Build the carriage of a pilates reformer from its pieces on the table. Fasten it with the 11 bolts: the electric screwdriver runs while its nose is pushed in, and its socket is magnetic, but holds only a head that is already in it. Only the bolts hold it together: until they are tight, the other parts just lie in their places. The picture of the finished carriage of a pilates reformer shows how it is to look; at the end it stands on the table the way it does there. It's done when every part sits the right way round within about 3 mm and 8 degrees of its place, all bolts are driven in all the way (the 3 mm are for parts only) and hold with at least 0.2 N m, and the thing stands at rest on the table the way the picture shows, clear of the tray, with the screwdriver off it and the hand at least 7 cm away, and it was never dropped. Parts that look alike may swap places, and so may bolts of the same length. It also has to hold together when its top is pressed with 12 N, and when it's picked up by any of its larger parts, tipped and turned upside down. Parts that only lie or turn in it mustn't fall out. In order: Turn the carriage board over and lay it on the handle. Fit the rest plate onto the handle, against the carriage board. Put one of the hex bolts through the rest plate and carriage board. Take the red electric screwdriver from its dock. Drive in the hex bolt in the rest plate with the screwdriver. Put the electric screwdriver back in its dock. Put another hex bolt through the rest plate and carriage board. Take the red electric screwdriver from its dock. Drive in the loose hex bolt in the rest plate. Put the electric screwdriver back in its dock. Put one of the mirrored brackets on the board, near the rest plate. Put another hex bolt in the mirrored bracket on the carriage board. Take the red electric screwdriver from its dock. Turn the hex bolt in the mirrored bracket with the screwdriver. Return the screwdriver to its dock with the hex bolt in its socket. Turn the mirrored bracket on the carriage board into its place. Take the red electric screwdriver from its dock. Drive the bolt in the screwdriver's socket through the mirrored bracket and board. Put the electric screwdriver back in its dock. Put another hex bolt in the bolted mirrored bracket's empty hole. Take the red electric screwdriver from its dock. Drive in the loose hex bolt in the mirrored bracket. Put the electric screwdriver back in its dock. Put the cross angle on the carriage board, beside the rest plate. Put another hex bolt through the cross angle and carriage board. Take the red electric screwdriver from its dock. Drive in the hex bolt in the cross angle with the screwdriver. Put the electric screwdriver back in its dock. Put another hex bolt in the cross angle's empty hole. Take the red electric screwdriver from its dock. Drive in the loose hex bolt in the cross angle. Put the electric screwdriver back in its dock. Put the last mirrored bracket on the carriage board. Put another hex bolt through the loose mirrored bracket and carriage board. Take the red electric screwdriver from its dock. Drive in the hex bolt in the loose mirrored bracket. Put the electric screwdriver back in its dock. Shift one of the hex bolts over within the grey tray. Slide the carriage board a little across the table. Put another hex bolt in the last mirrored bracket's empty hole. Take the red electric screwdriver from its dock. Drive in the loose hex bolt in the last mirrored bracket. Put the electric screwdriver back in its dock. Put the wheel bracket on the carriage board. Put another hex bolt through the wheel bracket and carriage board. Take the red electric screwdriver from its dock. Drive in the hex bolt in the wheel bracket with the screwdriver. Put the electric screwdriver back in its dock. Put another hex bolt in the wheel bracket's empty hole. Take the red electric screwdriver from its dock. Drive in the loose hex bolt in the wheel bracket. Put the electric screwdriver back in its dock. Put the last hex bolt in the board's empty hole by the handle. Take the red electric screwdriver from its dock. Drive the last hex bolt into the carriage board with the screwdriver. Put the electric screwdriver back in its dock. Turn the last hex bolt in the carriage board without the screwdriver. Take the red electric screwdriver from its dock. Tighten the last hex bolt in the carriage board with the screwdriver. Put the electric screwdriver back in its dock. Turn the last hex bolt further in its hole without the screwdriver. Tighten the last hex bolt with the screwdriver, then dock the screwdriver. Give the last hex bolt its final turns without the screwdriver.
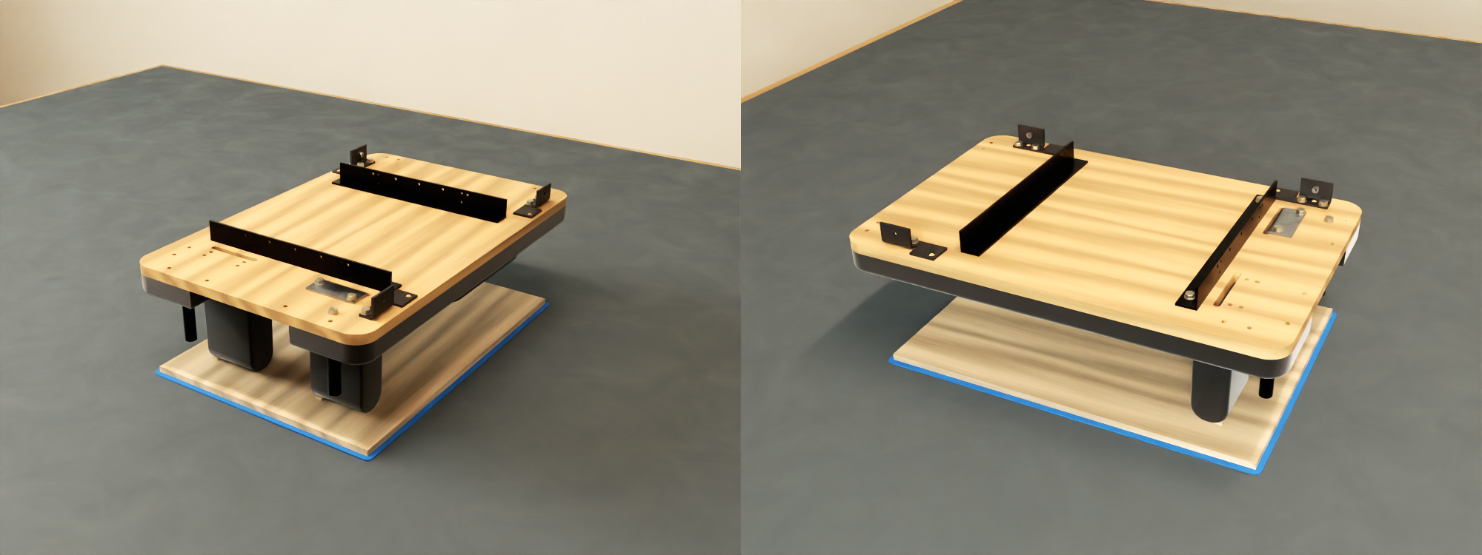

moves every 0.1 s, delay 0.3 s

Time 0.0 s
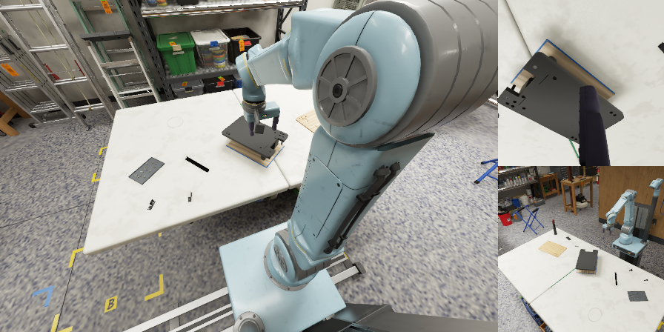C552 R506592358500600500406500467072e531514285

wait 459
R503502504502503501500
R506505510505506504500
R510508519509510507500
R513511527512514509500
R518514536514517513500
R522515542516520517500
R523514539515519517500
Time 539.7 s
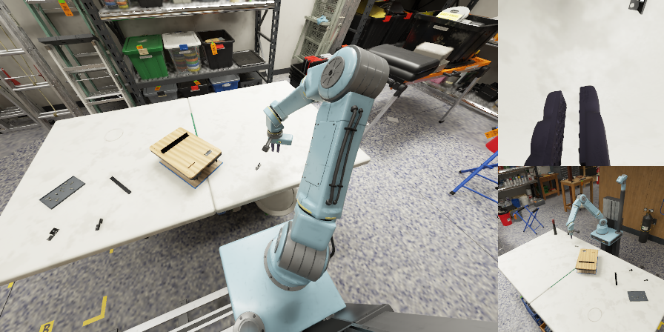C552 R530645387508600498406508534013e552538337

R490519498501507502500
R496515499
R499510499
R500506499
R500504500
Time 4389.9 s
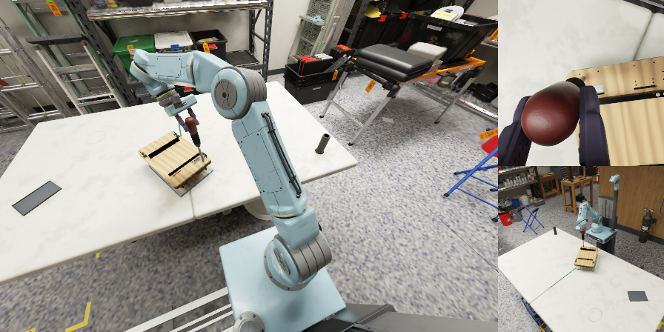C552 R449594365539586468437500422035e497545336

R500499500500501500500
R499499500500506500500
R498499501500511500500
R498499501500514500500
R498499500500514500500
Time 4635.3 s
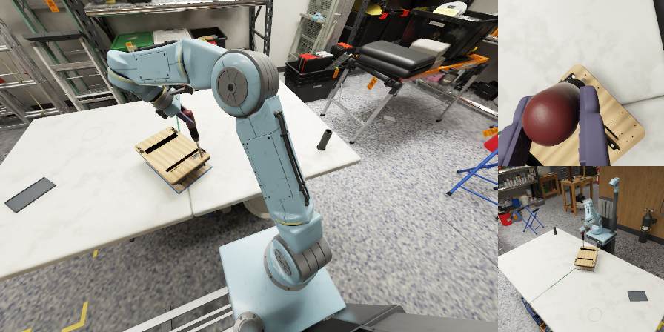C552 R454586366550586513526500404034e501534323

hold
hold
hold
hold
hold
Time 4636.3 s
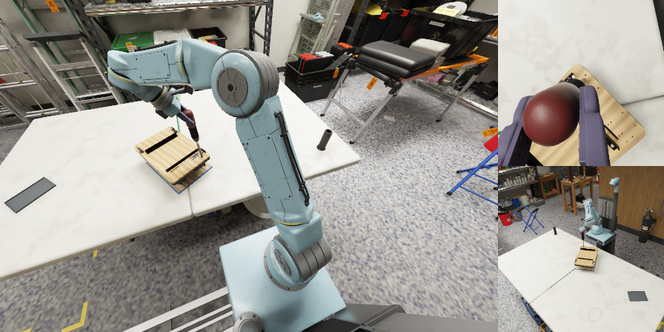C552 R454586366550586513526499404034e501534323

hold
hold
hold
hold
hold
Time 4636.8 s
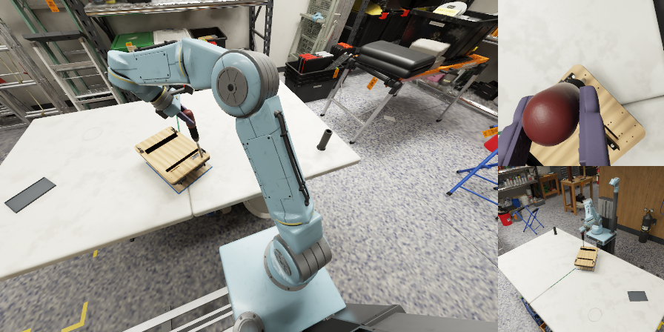C552 R454586366550586513526500404034e501534323

hold
hold
hold
hold
hold
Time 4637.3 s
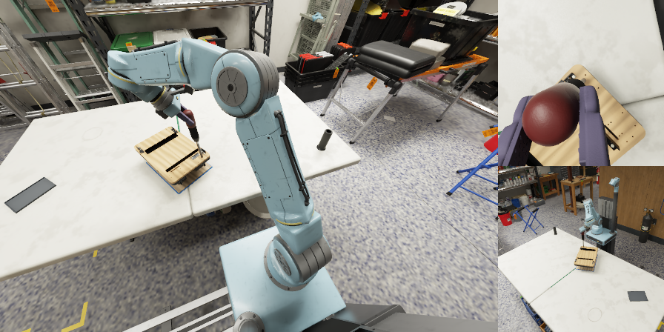C552 R454586366550586513526500404034e501534323

hold
hold
hold
hold
hold
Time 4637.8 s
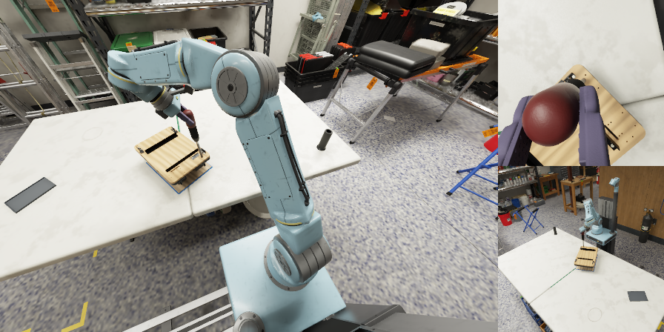C552 R454586366550586513526500404034e501534323

hold
hold
hold
hold
hold
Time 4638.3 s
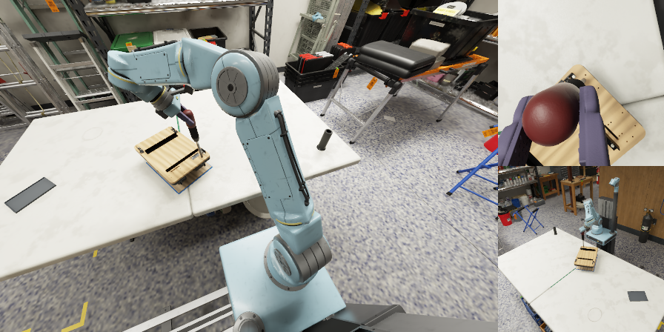C552 R454586366550586513526500404034e501534323

R499501499501504499500
R498501499501511499500
R498501500500516500500
R499501500500517500500
R499501499500517500500
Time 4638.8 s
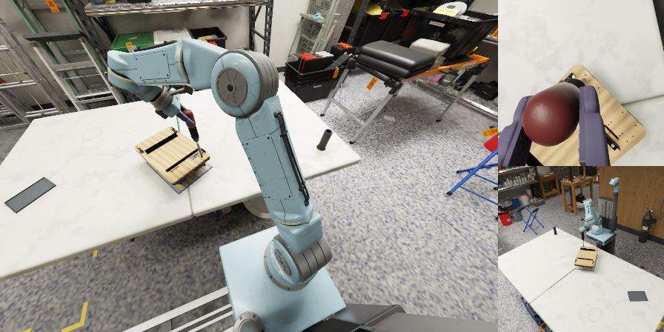C552 R454586366551585513524500403034e500534323

R499501499500517499500
R499501499500517499500
R499501499500516499500
R499500499500512499500
hold
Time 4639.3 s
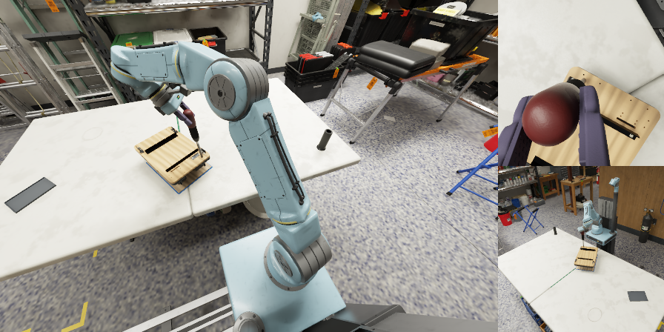C552 R453586366552586496494499400034e496537326

hold
hold
hold
hold
hold
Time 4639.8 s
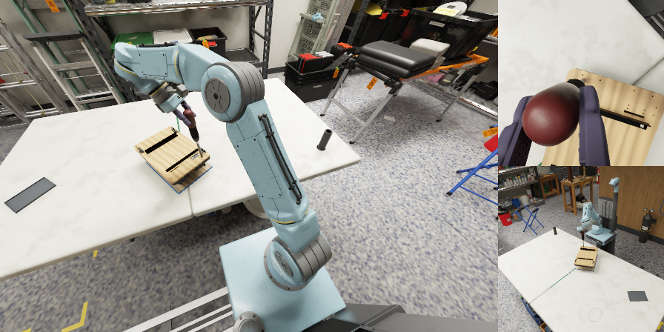C552 R452586366550586488477499403034e494539327

hold
hold
hold
hold
hold
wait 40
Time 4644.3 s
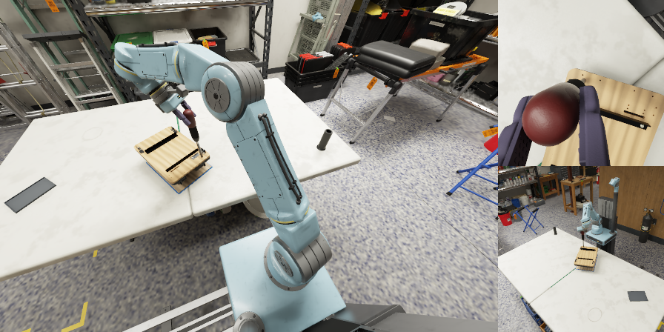C552 R452586366550586488477499403034e494539327

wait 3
R500501500500503499500
R499500500500510499500
R498500500500515499500
R498500500500517499500
R498500500500517500500e500508508
R498501500500517500500
R498501501500516500500
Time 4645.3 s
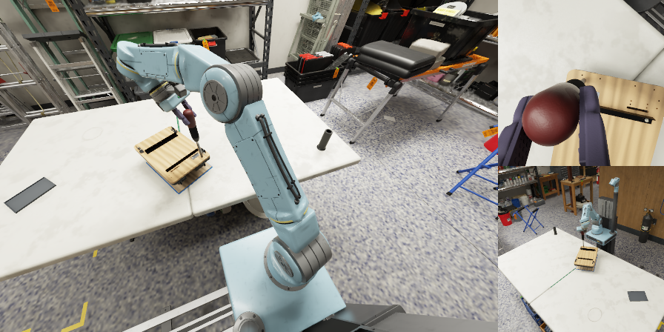C552 R451586366548585481465499406034e493541328

R497501501500516499500
R498500501500513499500
R500500501500507500500
hold
hold
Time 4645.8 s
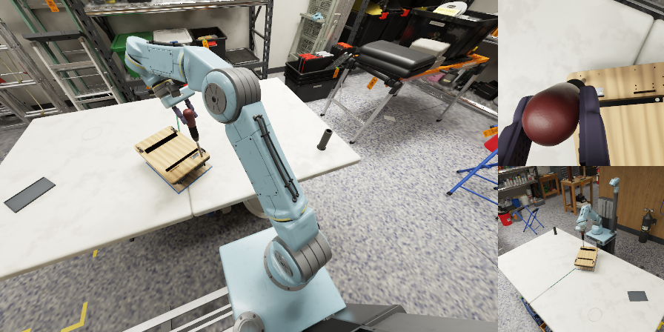C552 R450586366541585467438500422034e493543332

hold
hold
hold
hold
hold
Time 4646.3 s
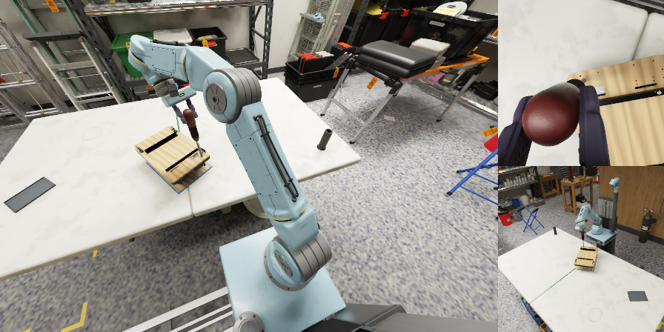C552 R450586366538585464433499426034e493544333

hold
hold
hold
hold
hold
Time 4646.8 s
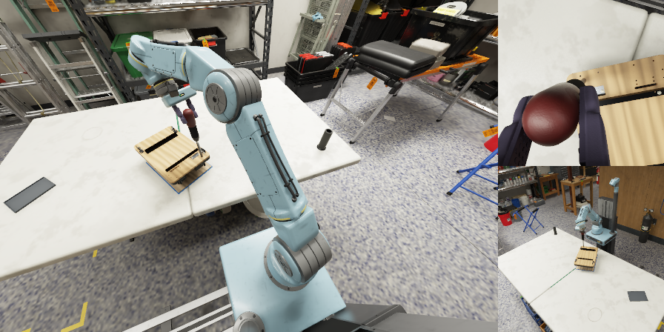C552 R450586366538585464433499426034e493544333

hold
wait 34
R500500500500502500500
R499501500500508500500
R498501500500514500500
R497501501500516500500
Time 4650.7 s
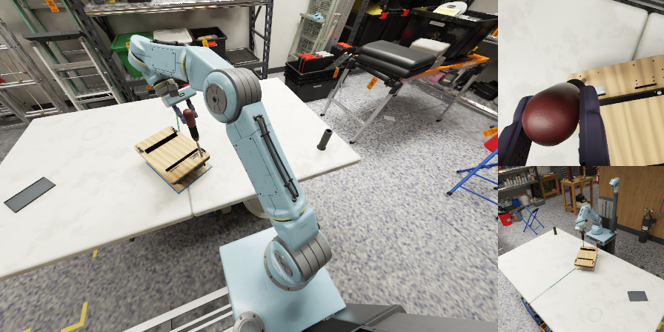C552 R450586366538585464433499426034e493544333

R498501502500517500500
R498501502500517500500
R498500502500517500500
R498500502500516500500
R499501502500516500500
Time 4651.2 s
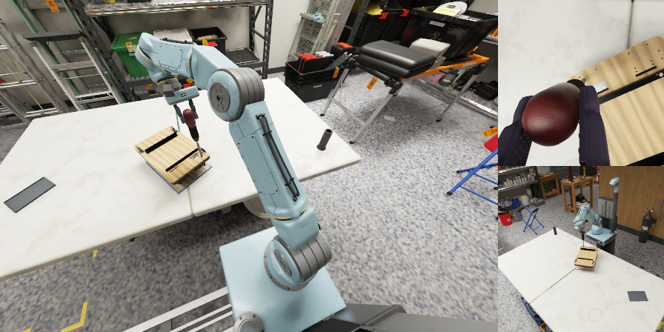C552 R449586366527585456416499447034e495544335

R499500502500517500500
R499500501500515500500
R499500501500509500500
hold
hold
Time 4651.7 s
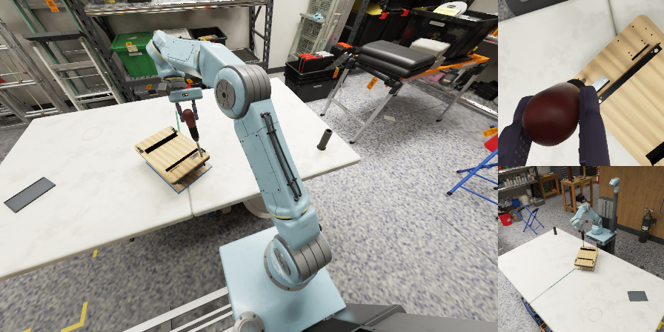C552 R448586367512585450403499475034e498543335

hold
hold
hold
hold
hold
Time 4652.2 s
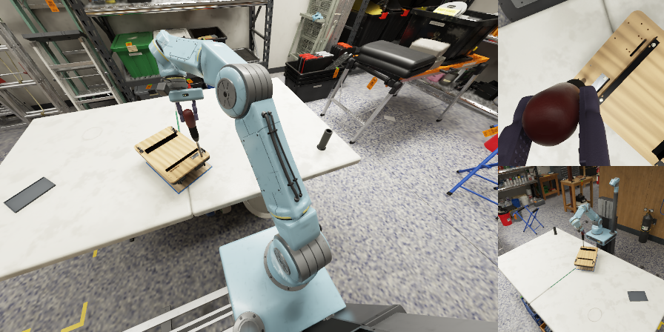C552 R448586367510585449402499480034e499543335

hold
hold
hold
hold
hold
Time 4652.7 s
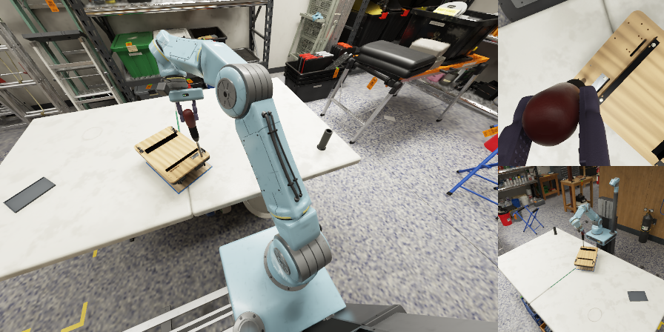C552 R448586367510585449402499480034e499543335

hold
hold
hold
hold
hold
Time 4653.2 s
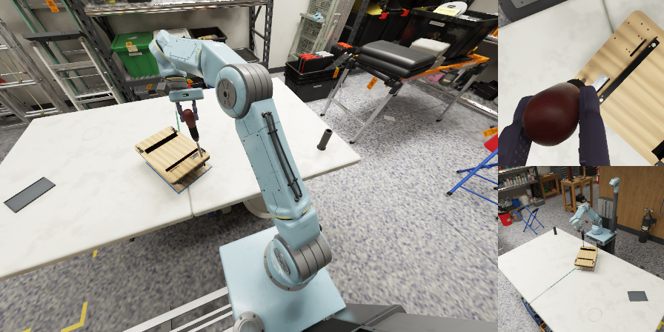C552 R448586367510585449402499480034e499543335

hold
hold
hold
hold
hold
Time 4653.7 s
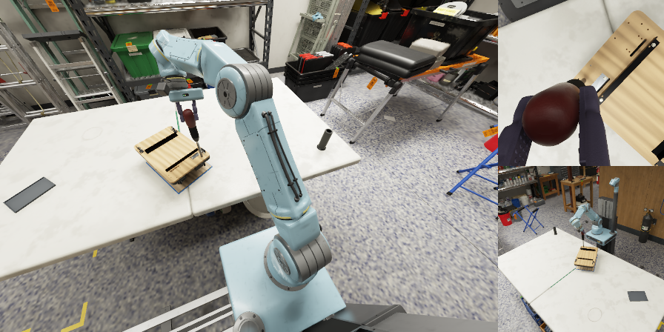C552 R448586367510585449402499480034e499543335

hold
hold
hold
hold
hold
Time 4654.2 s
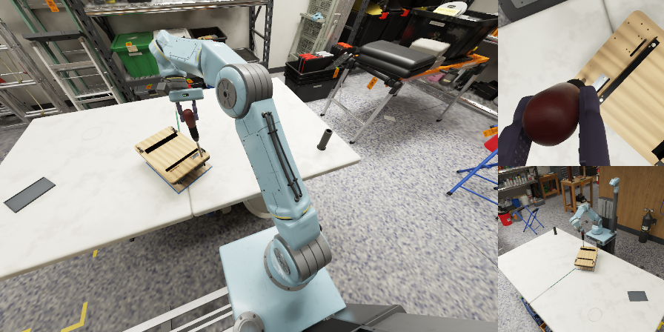C552 R448586367510585449402499480034e499543335

hold
hold
hold
hold
hold
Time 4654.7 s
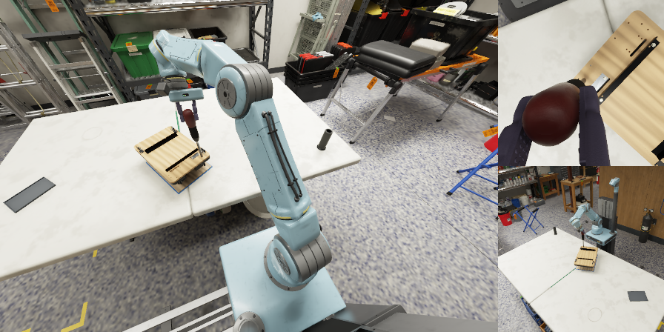C552 R448586367510585449402499480034e499543335

hold
hold
hold
hold
hold
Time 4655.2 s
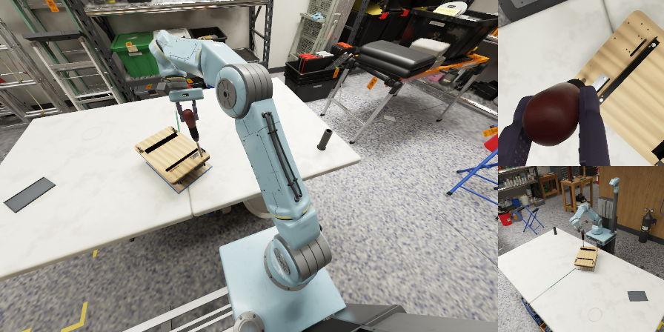C552 R448586367510585449402499480034e499543335

hold
hold
hold
hold
hold
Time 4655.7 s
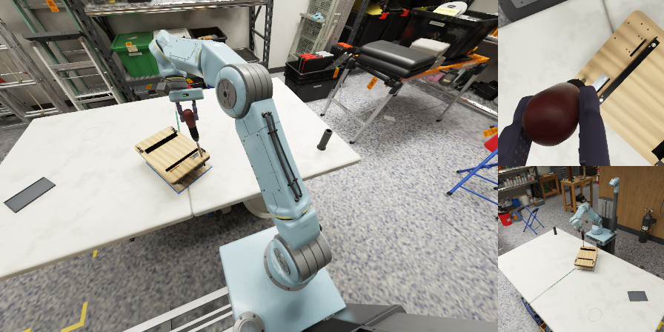C552 R448586367510585449402499480034e499543335

hold
hold
hold
hold
hold
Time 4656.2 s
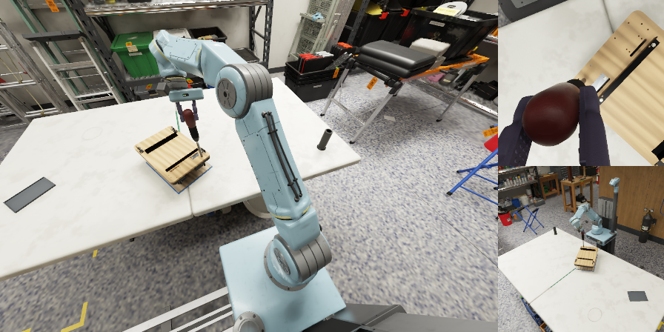C552 R448586367510585449402499480034e499543335

hold
hold
hold
hold
hold
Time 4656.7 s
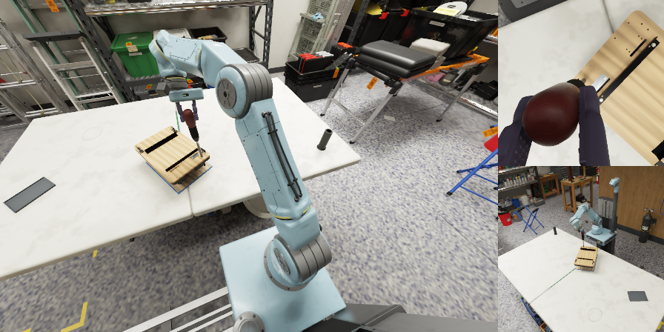C552 R448586367510585449402499480034e499543335

hold
hold
hold
hold
hold
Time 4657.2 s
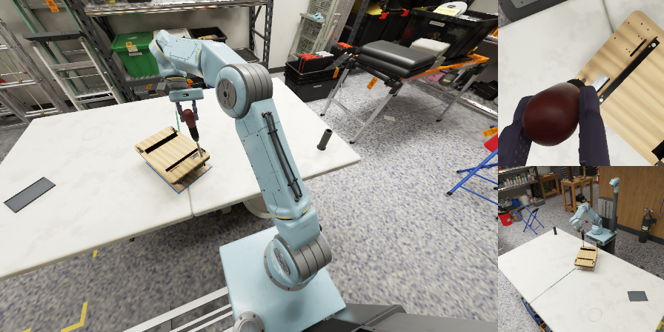C552 R448586367510585449402499480034e499543335

hold
hold
hold
hold
R500500500500501500500
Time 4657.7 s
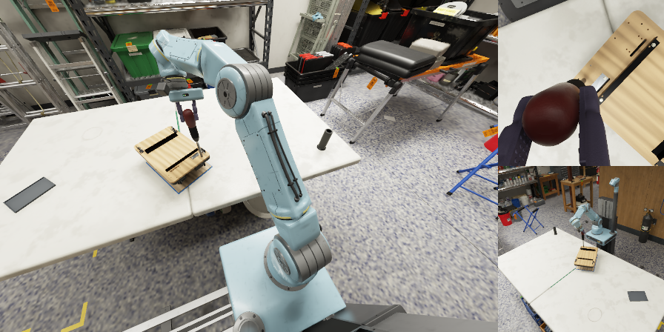C552 R448586367510585449402499480034e499543335

R499500501500507500500
R499500502500514500500
R499500502500516500500
R499500502500516500500e509495499
R498500502500516500500
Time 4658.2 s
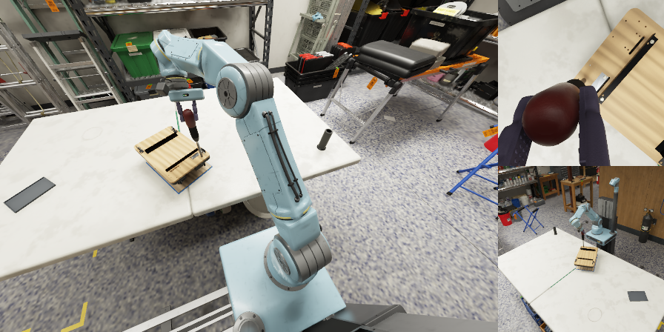C552 R447586368506586449401500487034e500542335

R499500503499517500500
R499500503500517500500
R500500502500515501500
R500500501500509501500
hold
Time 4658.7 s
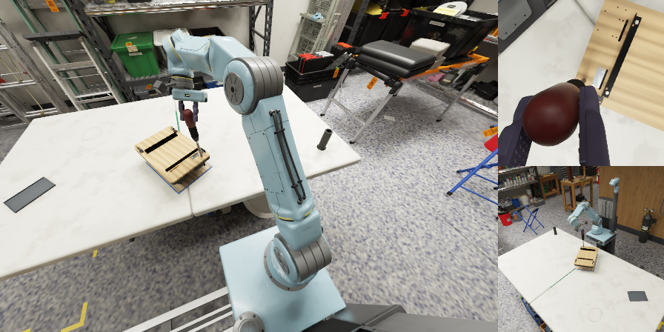C552 R447586369490585449402500519034e504539333

hold
hold
hold
hold
hold
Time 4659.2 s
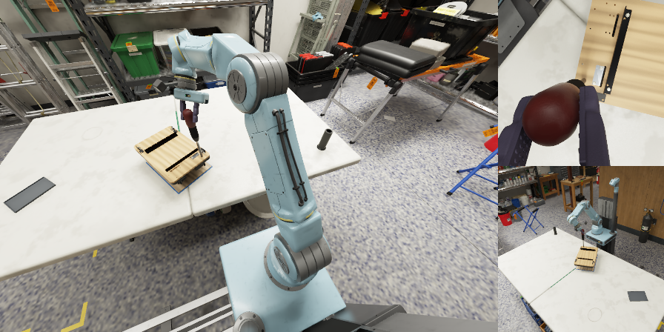C552 R447586369484585451404499530034e506537331

hold
hold
hold
hold
hold
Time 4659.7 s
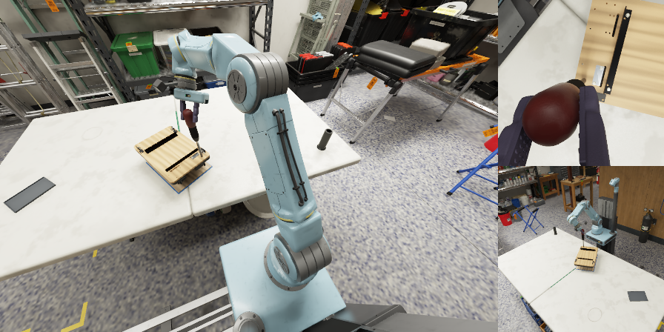C552 R447586369484585451404499529034e506537331

hold
hold
hold
hold
hold
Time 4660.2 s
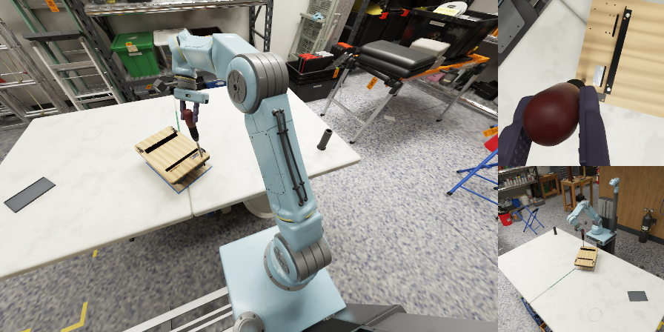C552 R447586369484585451404499529034e506537331

hold
hold
hold
hold
hold
